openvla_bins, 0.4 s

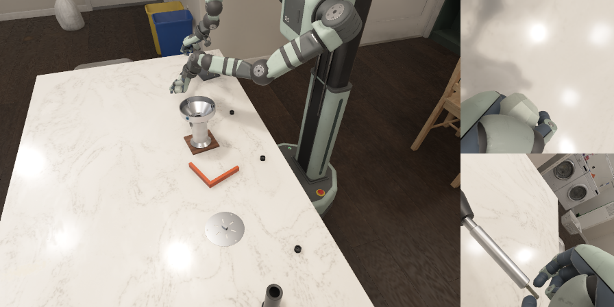R -180 -448 1455, -2 60 80, -99 -12 6, 6, tips 15 26 90, 15 53 91, 5 37 62, -8 34 55. L -268 -285 1377, -96 13 24, -27 -62 -74, 0, tips 31 -51 87, 17 -30 65, 5 -27 62, -7 -24 58. Base. Camera 1613, -1 -71 -70

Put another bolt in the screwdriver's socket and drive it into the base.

128 122 122 128 128 128 18 128 128 128 128 128 128 128 128 128 128 128 128 126 136 118 127 128 130 0 128 128 128 128 128 128 128 128 128 128 128 128 128 128 128
